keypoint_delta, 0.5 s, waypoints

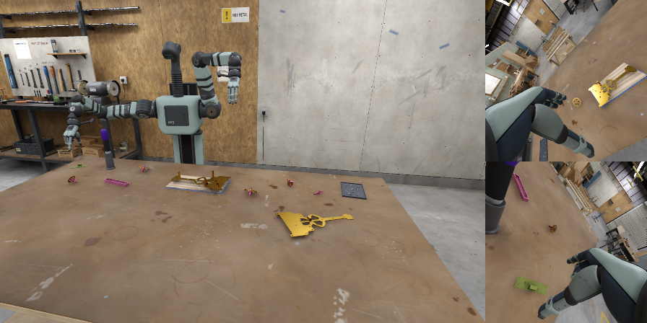R -916 409 1377, 1 100 0, -1 0 -100, 59, tips 13 -10 103, 13 87 104, 5 36 63, -9 33 56. L -55 160 1330, 0 100 0, 3 0 100, 81, tips 13 10 103, 18 -89 104, 3 -89 105, -11 -90 102. Base. Camera 526, 0 34 94, 100 0 0

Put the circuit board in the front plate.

R499539502481501466518501532t500520501i500477501m500500500r500500500 L500500500500500501500500501
